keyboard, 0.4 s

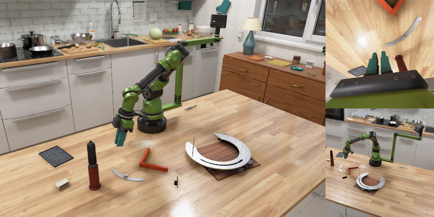R -172 629 994, -23 97 -10, 50 3 -86, 12. Camera 747, 1 42 91, 100 -3 0

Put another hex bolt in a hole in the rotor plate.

> a78 w17 k2 e17 j5
